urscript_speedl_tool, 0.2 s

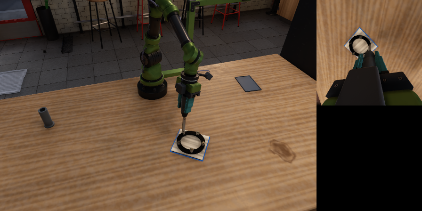R 94 613 706, -10 99 -13, -56 5 83, 34. Camera 782, -1 65 76, 100 2 0

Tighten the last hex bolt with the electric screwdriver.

speedl(in_tool([0.004, -0.004, 0.000, 0.00, 0.00, 0.00]), a=5)
rq_move(255)
